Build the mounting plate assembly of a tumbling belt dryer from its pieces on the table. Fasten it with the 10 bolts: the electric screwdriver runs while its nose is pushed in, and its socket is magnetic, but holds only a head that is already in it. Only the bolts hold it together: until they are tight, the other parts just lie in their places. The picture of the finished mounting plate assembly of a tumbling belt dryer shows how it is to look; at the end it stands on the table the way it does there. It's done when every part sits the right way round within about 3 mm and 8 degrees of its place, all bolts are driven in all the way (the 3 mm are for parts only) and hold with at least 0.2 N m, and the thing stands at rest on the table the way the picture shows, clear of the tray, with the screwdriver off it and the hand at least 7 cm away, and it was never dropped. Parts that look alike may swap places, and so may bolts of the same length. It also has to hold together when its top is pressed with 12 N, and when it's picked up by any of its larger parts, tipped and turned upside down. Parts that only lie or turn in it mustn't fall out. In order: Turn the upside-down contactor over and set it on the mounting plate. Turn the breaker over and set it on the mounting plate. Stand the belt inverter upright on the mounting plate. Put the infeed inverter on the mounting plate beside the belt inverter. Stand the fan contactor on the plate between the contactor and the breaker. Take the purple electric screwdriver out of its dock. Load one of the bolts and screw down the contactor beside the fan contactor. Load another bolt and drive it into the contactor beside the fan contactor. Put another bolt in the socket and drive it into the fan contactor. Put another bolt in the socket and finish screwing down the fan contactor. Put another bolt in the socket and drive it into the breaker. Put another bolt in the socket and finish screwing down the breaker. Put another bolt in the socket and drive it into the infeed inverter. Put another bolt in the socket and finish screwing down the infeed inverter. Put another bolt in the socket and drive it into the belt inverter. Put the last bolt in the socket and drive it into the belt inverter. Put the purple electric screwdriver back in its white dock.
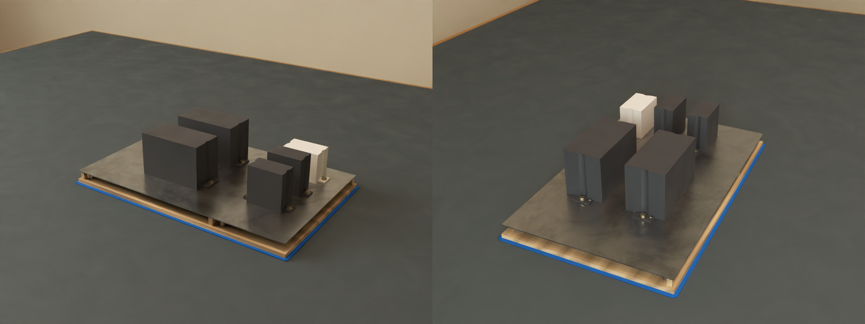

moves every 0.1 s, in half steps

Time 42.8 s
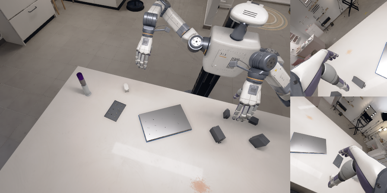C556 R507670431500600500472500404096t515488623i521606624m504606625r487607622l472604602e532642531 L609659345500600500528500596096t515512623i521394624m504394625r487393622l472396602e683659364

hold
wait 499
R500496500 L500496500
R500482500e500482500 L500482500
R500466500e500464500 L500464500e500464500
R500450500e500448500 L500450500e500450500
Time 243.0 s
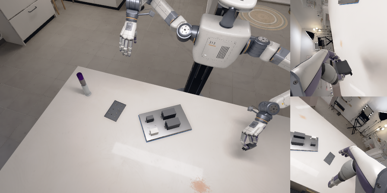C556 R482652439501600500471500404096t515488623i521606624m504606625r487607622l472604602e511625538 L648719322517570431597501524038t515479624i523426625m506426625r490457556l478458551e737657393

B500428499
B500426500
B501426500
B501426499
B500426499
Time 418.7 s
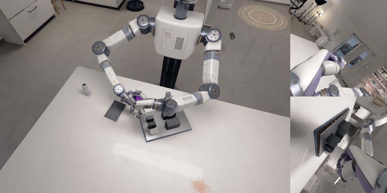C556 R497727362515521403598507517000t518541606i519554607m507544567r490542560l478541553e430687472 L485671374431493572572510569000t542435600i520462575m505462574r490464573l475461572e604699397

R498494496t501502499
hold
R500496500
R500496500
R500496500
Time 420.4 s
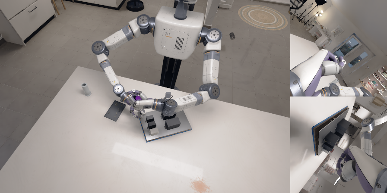C556 R497725362515521403598507517000t518541606i519554607m507544567r490542560l478541553e430686472 L485671374431493572572510569000t542434600i520462575m505462574r490464573l474461572e604699397

Rt500505497i501495497m500501499r500500499l501500500 Ll503498473
Rm500501498r500500498l500501498
Rm500501498r500501497 Lt492500502
R500498500i501494497m500501498
R500500500m500500498l500500499
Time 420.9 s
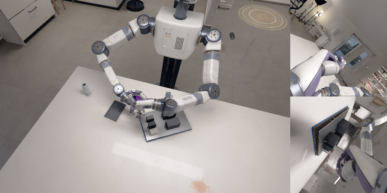C556 R497725362515521403598507517000t518542606i519554607m507545564r490543557l478542552e430686472 L485671374431493572572510569000t542435600i520462575m505462574r490464573l475461572e604699397

hold
R500502500r499500499
R500502500
hold
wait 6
R500496502 Li502496478
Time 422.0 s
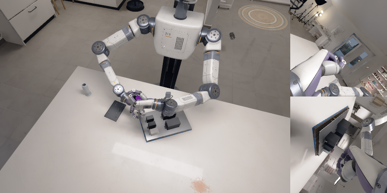C556 R497726362515521403598507517000t518541606i519554607m507545563r489543556l478542551e430686472 L485671374431493572572510569000t542435600i520462575m505462574r490464573l475461572e604699397

R500494502
hold
Li501496478
hold
R500500500
R500502500 Ll502499473
hold
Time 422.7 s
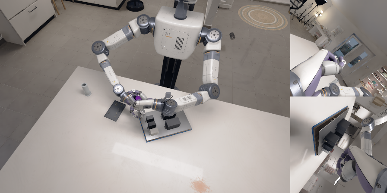C556 R497725362515521403598507517000t518541606i519554607m507545563r489543556l478542551e429686472 L485671374431492572572510569000t542435600i520462575m505462574r490464573l475461572e604699397

Lt493500502
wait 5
R502498500 Li500496478l503498473
R502494500
hold
R500496500
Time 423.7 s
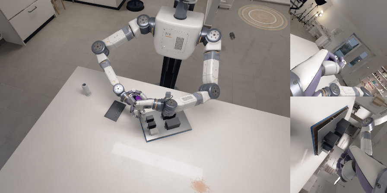C556 R497725362515521403598507517000t518541606i519554607m507545563r489543556l478542551e429685472 L485671374431493572572510569000t542435600i520462575m505462574r490464573l475461572e604699397

Lt492499501i501496478
R500502500
R500504500
R498506500
Rt501506497
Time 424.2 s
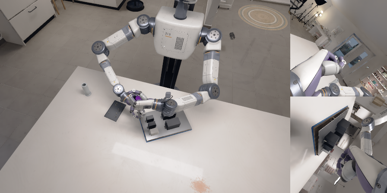C556 R497725362515521403598507517000t517541606i519554607m507545563r489543556l478542551e430686472 L485671374431493572572510569000t542435600i520462575m505462574r490464573l475461572e604700397

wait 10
Ll502499473
hold
hold
hold
Li502496478
hold
hold
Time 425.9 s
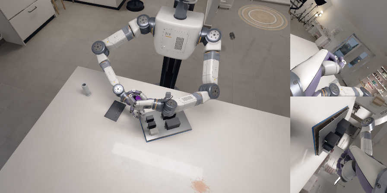C556 R497726362515521403598507517000t517541606i519554607m507545563r489543556l478542551e430686472 L485671374432492572572510569000t542435600i520462575m505462574r490464573l475461572e604700397

Li501496478m501497477l503498473
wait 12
Li500496478
hold
hold
hold
Li501496478
Rt502505497i501495497
Rt501502499i501498499 Ll502499473
R502502502t500499500i500501500
Rt499497500i499503500 Lt492499500
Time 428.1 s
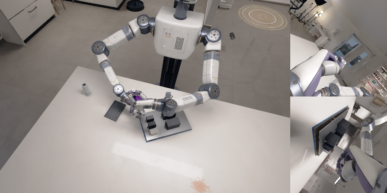C556 R497726362515521403598507517000t518541606i519554608m507545563r489543556l478542551e430686472 L485671374432492572572510569000t542435600i520462575m505462574r490464573l474461572e604700397

Rt499495500i499505500
R500498500t500492501i499506500m500499504r500498502l500499502
Ri499505500m500500506r500499504l500499503 Lt492499502
Rm500500506r501497505l501497504
Rt500499500m499500506r500499506l501499505 Lt492500502l503498473
